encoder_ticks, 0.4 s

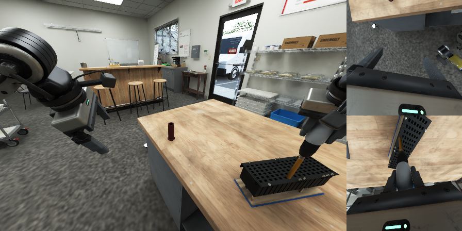R joints 134 53 -114 110 -87 91 -98, 459 -281 298, 36 -22 -91, 51 86 0, 35. L joints 96 76 -58 135 -83 103 -1, 347 280 290, 42 0 -91, -78 -51 -36, 108. Torso joints 336. Base. Camera 129 22 479, 87 22 -45, 24 -97 0
3577,2653,751,3294,1061,3079,929,35,3145,2915,1384,3579,1098,3216,2036,108,336,0,0,2048

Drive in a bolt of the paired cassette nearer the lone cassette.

3583,2695,721,3234,1038,3065,829,25,3147,2914,1385,3578,1100,3218,2036,108,334,0,0,2048
